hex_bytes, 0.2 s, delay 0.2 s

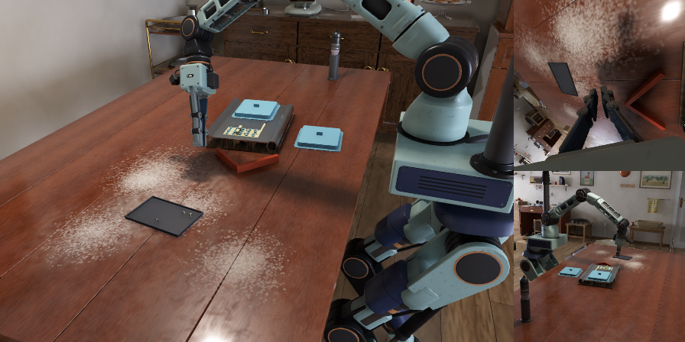R -149 458 982, 2 86 -51, 30 48 82, 10. Base. Camera 554, 0 49 87, 100 0 0

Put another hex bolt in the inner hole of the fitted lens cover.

8B963C8CE6E57814B4ED1800800800
